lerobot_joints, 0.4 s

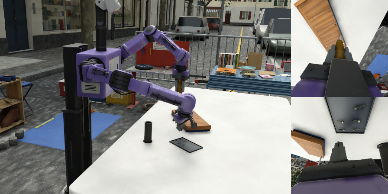R joints 95 45 65 77 112 78 34, 548 -193 827, -15 51 -85, -66 -69 -30, 2. L joints 131 19 47 91 -26 -81 -29, 520 95 960, 0 0 -100, -98 19 0, 29. Torso joints 692. Base. Camera 610 -1597 1392, -17 95 -28, 98 19 3
{"right_j1.pos": 94.8, "right_j2.pos": 44.9, "right_j3.pos": 65.2, "right_j4.pos": 76.9, "right_j5.pos": 111.7, "right_j6.pos": 78.3, "right_j7.pos": 33.6, "right_grip.pos": 2, "left_j1.pos": 130.8, "left_j2.pos": 18.9, "left_j3.pos": 47.0, "left_j4.pos": 91.1, "left_j5.pos": -25.7, "left_j6.pos": -80.7, "left_j7.pos": -28.9, "left_grip.pos": 31, "t1.pos": 691.6, "forward.pos": 0.0, "left.pos": 0.0, "turn_left.pos": 0.0}

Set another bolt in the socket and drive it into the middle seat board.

{"right_j1.pos": 84.8, "right_j2.pos": 47.0, "right_j3.pos": 75.3, "right_j4.pos": 78.0, "right_j5.pos": 119.9, "right_j6.pos": 80.0, "right_j7.pos": -15.2, "right_grip.pos": 0, "left_j1.pos": 130.3, "left_j2.pos": 18.9, "left_j3.pos": 46.9, "left_j4.pos": 91.1, "left_j5.pos": -26.1, "left_j6.pos": -80.2, "left_j7.pos": -29.1, "left_grip.pos": 0, "t1.pos": 691.3, "forward.pos": 0.0, "left.pos": 0.0, "turn_left.pos": 0.0}
